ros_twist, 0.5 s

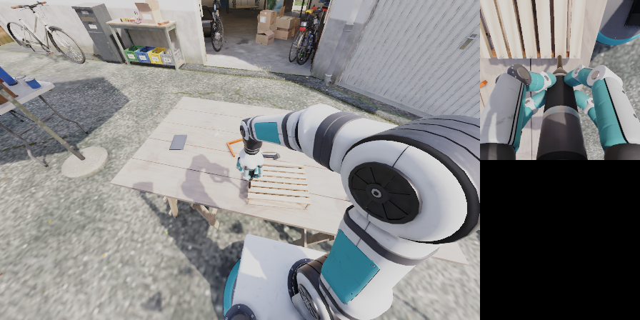R 422 249 983, -1 -2 -100, -68 73 -1, 28, tips 0 -22 145, 22 -7 145, 13 18 145, -13 17 144, -21 -7 145. Base. Head 13 51. Camera 15 205 1577, 61 14 -78, 22 -97 0

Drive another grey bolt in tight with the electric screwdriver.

twist: {linear: {x: -0.011, y: 0.003, z: 0.000}, angular: {x: 0.00, y: 0.00, z: 0.00}}
gripper: {position: 0.014}
thumb: {thumb_x: 0.000, thumb_y: 0.000, thumb_z: 0.000}
index: {index_x: 0.000, index_y: 0.000, index_z: 0.002}
middle: {middle_x: 0.000, middle_y: 0.000, middle_z: 0.000}
ring: {ring_x: 0.000, ring_y: 0.000, ring_z: 0.000}
little: {little_x: 0.000, little_y: 0.000, little_z: 0.000}
cmd_vel: {linear: {x: 0.000, y: 0.000}, angular: {z: 0.000}}
head: {pan: 0.00, tilt: 0.00}
